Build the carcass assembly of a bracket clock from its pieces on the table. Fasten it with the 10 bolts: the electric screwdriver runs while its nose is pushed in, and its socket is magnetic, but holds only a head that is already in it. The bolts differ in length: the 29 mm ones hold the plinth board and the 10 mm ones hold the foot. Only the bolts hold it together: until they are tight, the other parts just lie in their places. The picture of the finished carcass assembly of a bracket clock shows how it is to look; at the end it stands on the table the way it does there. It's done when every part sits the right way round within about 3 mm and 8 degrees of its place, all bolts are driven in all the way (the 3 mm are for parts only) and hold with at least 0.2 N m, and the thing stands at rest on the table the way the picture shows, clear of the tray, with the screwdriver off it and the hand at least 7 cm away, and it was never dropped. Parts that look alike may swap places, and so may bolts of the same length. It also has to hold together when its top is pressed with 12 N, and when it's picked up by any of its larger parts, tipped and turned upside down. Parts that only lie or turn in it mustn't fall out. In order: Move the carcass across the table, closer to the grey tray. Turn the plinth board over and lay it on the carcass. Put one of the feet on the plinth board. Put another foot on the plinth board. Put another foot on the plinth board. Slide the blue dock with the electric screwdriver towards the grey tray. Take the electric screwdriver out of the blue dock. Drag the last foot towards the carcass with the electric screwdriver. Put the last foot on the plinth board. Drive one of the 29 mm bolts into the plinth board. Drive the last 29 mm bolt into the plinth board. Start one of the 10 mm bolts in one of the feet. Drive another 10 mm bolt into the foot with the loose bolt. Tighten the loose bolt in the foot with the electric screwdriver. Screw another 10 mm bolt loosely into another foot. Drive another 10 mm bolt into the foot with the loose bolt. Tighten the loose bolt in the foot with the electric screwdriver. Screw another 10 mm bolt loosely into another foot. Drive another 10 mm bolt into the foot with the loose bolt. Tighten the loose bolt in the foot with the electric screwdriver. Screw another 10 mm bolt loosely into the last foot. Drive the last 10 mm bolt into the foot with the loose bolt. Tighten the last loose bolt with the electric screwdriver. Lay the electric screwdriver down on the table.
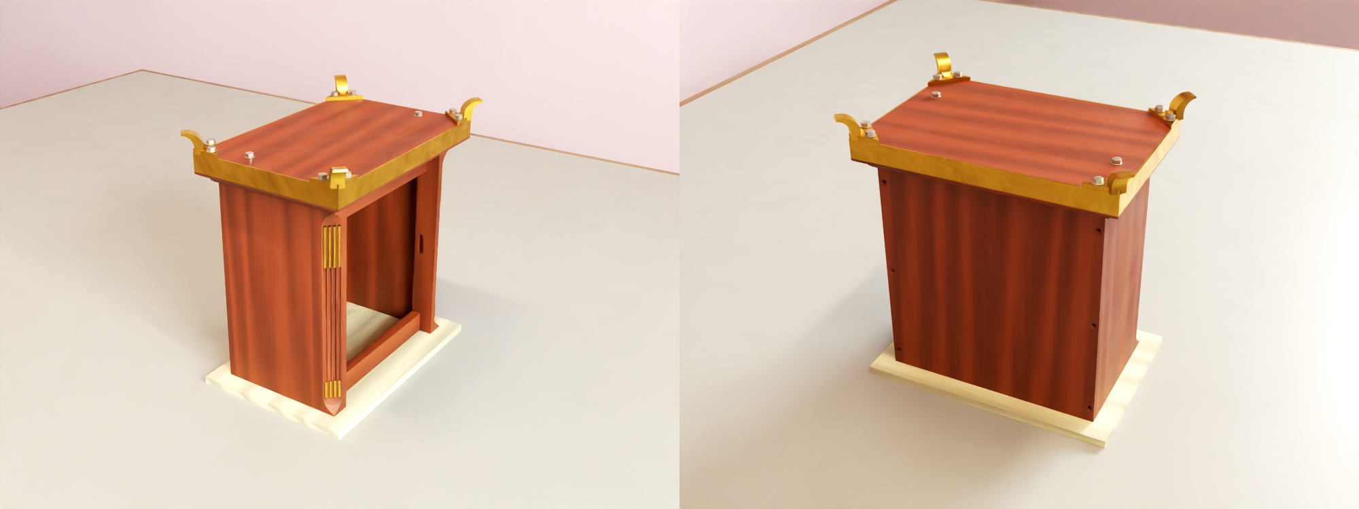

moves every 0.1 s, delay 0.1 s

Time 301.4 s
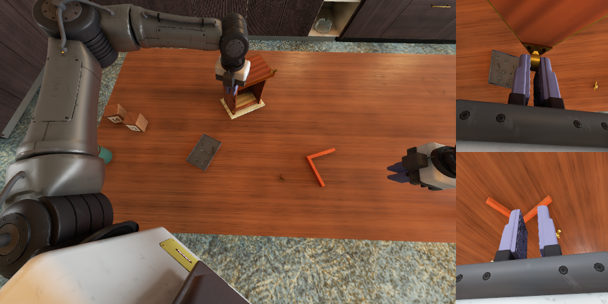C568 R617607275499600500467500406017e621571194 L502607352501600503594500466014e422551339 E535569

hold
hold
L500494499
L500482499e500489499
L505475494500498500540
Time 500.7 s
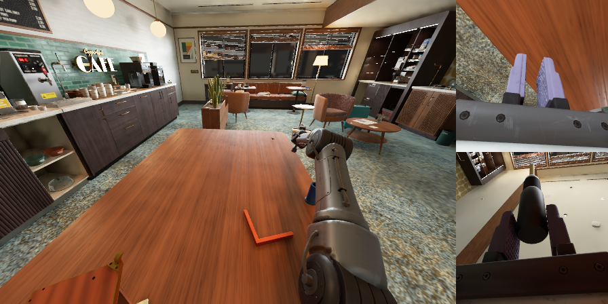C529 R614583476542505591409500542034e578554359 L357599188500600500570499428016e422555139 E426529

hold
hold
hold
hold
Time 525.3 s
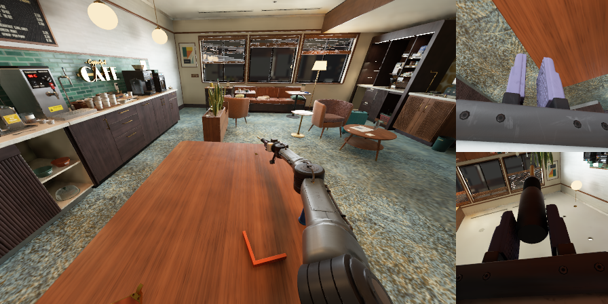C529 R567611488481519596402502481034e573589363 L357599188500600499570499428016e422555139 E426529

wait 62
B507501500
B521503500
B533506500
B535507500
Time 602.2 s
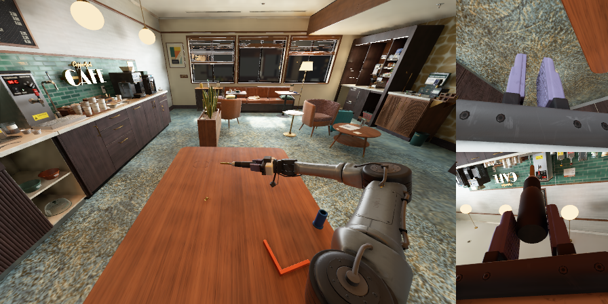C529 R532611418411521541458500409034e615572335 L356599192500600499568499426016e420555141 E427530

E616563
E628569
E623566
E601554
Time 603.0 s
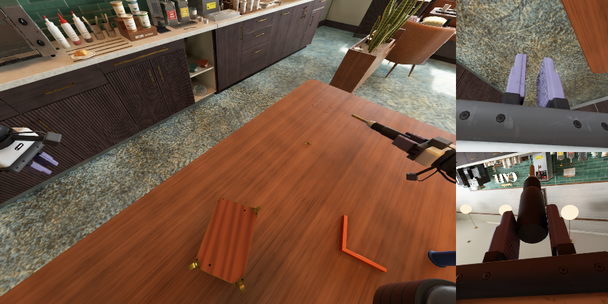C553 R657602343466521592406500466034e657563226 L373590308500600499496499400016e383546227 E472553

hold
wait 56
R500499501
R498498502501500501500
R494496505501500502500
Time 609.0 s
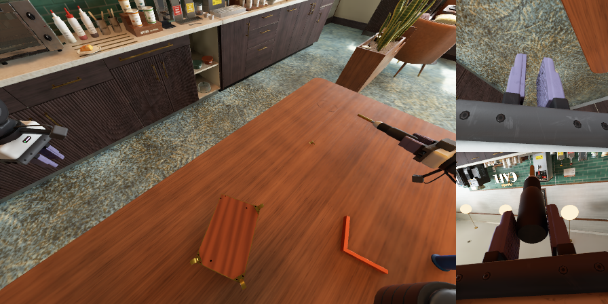C554 R659602341468521592406500467034e657563224 L374590310500600499494499400016e382546228 E473554

R491493508502499504500e500496507
R488491511502499505500
R486489513502500506500e500492511
R484487515503501507500e500491512
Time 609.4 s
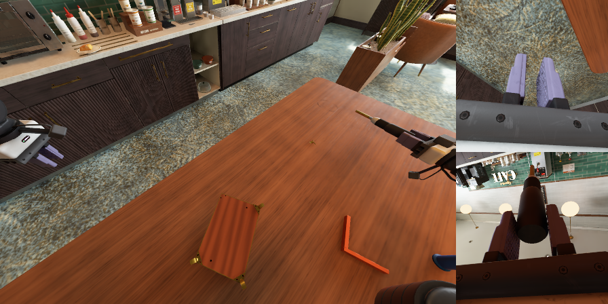C554 R655599344466519592406496466034e657561226 L374590310500600499494499400016e383546228 E473554

R482486517504501508500e500493514
R481485518504502509500e500496514
R482484519503503510500e500499513
R482484519504504510500e500504512
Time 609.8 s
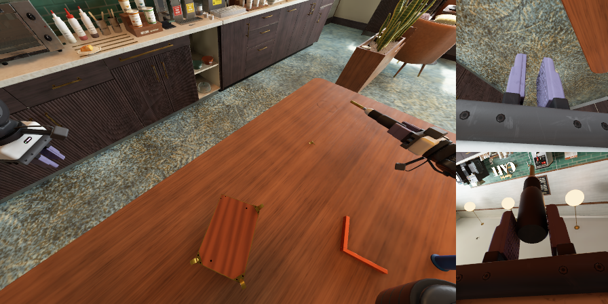C554 R648595351467511594406486468034e657559232 L374591310500600500494500400016e382546228 E473554

R484486518504505510500e500510510
R485488516504505510500e500514509
R487490515505505509500e501516508
R489492513504505508500
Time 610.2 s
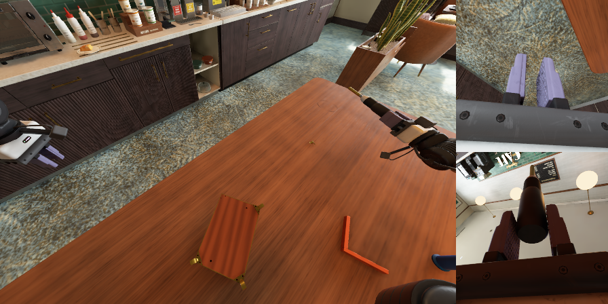C554 R641588359472502596407474474034e657561237 L374590310500600499494499400016e383546228 E473554

R490494512504504507500e500512508
R492497510503503506500
R492496509504504506500
R492497509504504506500
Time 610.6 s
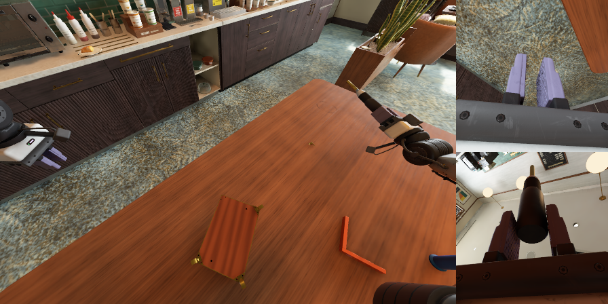C554 R637589364479495598409466478034e657569240 L374592310500600500494500400016e382547228 E473554

R491497509503504506500
R491498510503503506500
R491499510504503506500
R491500509504503505500
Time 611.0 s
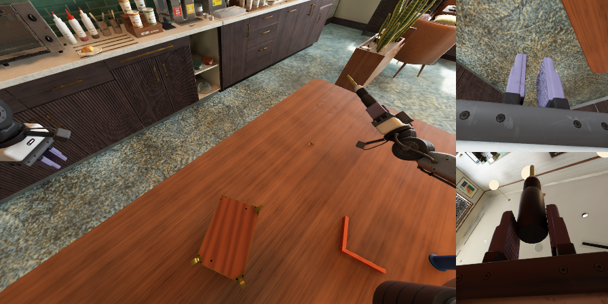C554 R633588367485490598411459482034e657571245 L374592310500600499494499400016e382547228 E473554

R492499506503502504500e498504509
R494500504502501503500 Le501504500
Re500503503
hold
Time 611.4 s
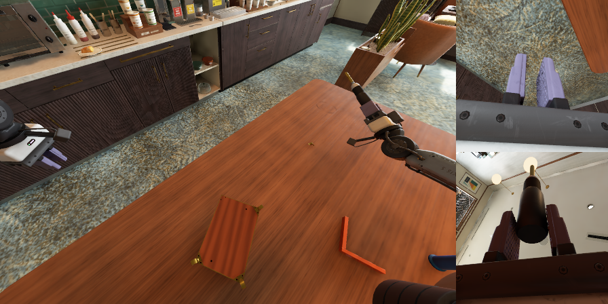C554 R630588370489485598413454483034e656573249 L374592310500600500494500400016e382547228 E473554

hold
hold
hold
hold
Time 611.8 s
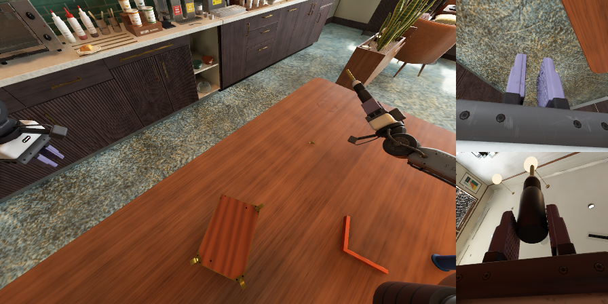C554 R630586370489485598413454483034e656570249 L374590310500600499494499400016e382546228 E473554

R500499501501501500500
R498499502501501501500
R496499503500501502500
R493500505498501503500e499502505
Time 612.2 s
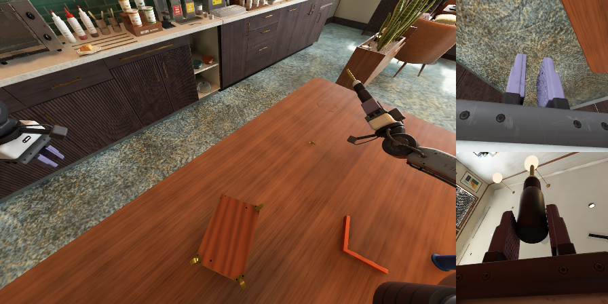C554 R630586371490485598413453484034e656570250 L374590310500600499494499400016e382546228 E473554

R491501506497501503500
R489502507497501503500e498502508
R486504508496501504500e498503509
R483505508494500505500
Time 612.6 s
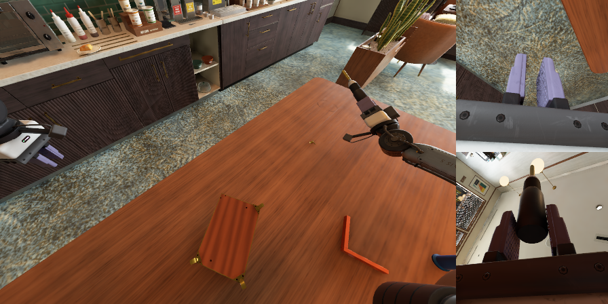C554 R626587373492489599415449488034e655570252 L374590310500600499494499400016e382546228 E473554

R479506508492500505500e497502512
R477506508492499505500
R474507507491498505500e496503513
R471508505490497504500e496502513
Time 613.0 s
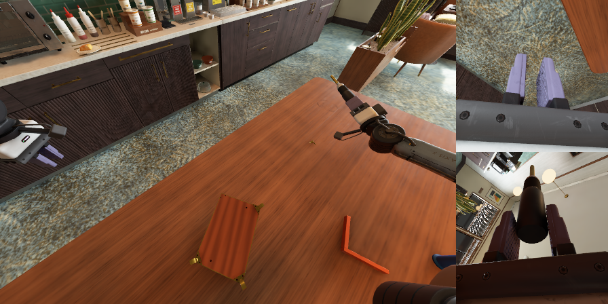C554 R618589376493500600419442495034e654570258 L374590310500600499494499400016e383546229 E473554

R468508504490496504500e495502514
R467508502490495504500
R466507500489493504500e495500513
R465507498489492504500
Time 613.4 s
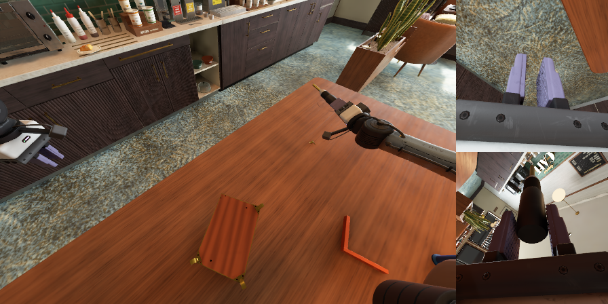C554 R605594378487516598423436500034e652571264 L374590310500600499494499400016e383546228 E473554

R465505496491492503500
R467505495492492503500e495500511
R470503495492492503500
R473501494493493502500
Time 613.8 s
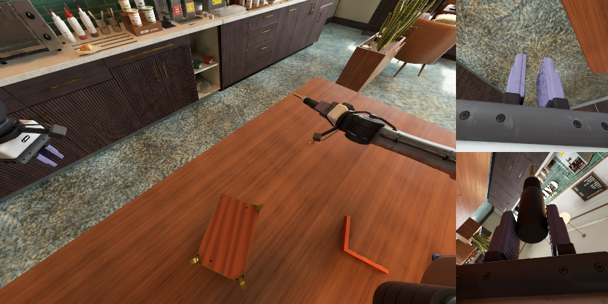C554 R590597377475530592426433502034e650570269 L374590310500600499494499400016e383546228 E473554

R477501494495493502500
R481500495496494502500
R486500496497496501500
R491499497499498501500
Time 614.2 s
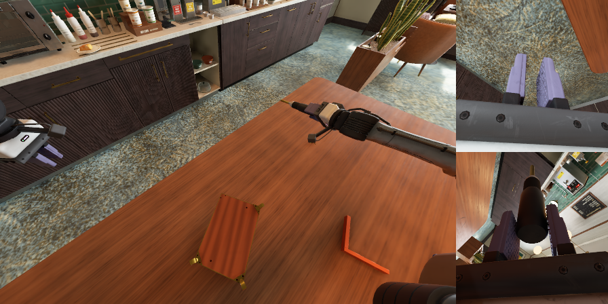C554 R580598374465538585428431501034e648569272 L374589310500600500494499400016e383546228 E473554

R496499499500499501500
hold
hold
hold
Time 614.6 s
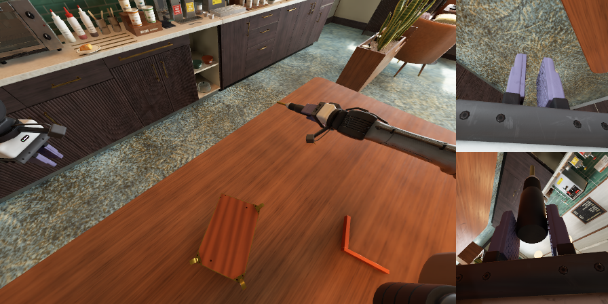C554 R577598373463540584428431501034e648569273 L374589310500600499494499400016e383546228 E473554

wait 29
R499499500 L500500500500501500540
R490498496497500499500 L504502500503509500540
R477497491492500497500 L510504500506519499540
R464495487488500495500 L515506499509529498540
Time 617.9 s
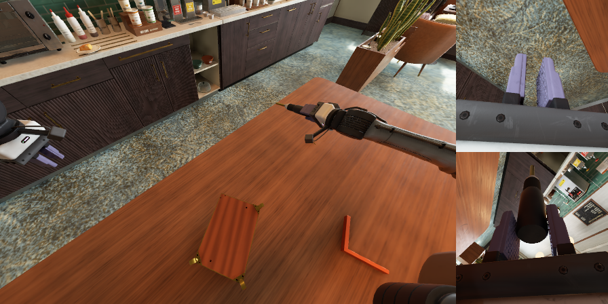C554 R575597372464543582427432504034e648569274 L376590310500600502485502401016e382546228 E473554

R456495485486500494500 L517507498511535498540
R453494483485500494500 L519507498512538499540e488508480
R452494482484501494500 L520507498513538501538
R453494482484501494500 L519507498514538502500
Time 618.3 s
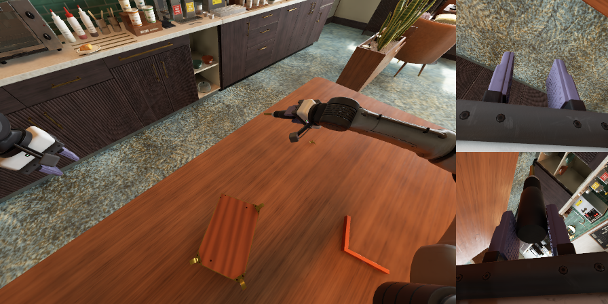C554 R557596365469564571421441519034e641568286 L383593309507598517439517423046e377549220 E473554

R452494482485500494500e463491540 L519507498514537503500
R452495483485500494500 L518507499515536505500
R452495483484501494500e455487538 L519507499516536506500
R453496482484501493500 L519507498517536507500e493515485
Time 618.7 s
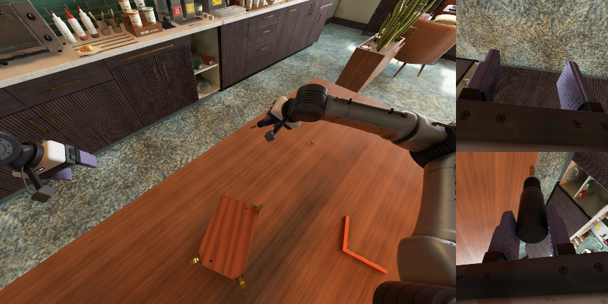C554 R536596358477581553417455532034e626567302 L391598308514594532408524470070e373555213 E473554

R452494481484501493500e449486531 L519505498518536509500
R452495480484501493500 L519508497518534510500e495518487
R454490482485501494500 L519504498518533511500
R453493482484501494500 L519506499519533513500
